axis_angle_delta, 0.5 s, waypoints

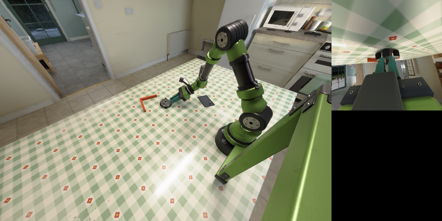R 426 18 43, 51 60 -61, -76 64 0, 14. Camera 38 445 547, 50 -47 -73, -69 -73 0

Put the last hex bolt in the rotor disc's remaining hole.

position: 0.0 0.0 0.0; gripper: 2.9
